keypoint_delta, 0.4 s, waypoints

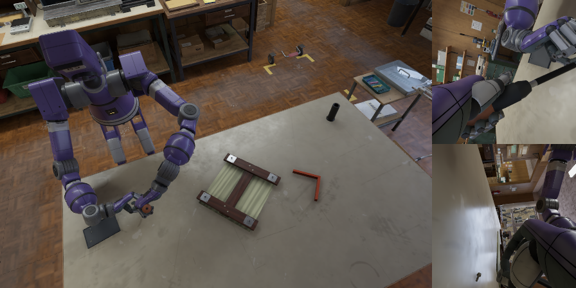R -384 1078 485, 81 58 -11, 36 -34 87, 0, tips 18 41 106, 19 51 107, 7 44 64, -10 42 57. L -320 961 369, 5 77 -64, 95 17 27, 0, tips 65 -96 79, 21 -30 72, 5 -26 64, -11 -25 57. Base. Camera 1119, -4 79 61, 100 5 0

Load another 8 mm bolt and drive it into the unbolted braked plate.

R500500500500500501500500501t500503498i500498499m500500500r500500500 L502495498501500500501500500t499499501i500500497m500497496r500498496 B500500500
